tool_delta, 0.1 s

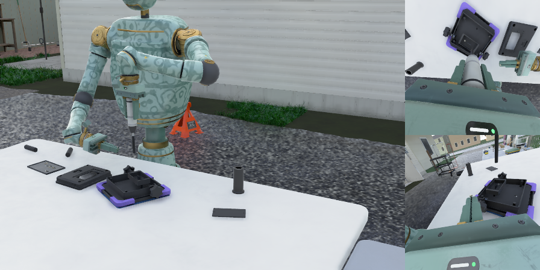R -363 621 1851, 92 19 -35, -35 0 -94, 2. L -267 443 1716, 0 100 -1, -78 1 63, 34. Base. Camera 742, 0 29 96, 100 1 0

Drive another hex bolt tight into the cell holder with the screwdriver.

R500500500500500500498 L487548495500500484466 B500500500
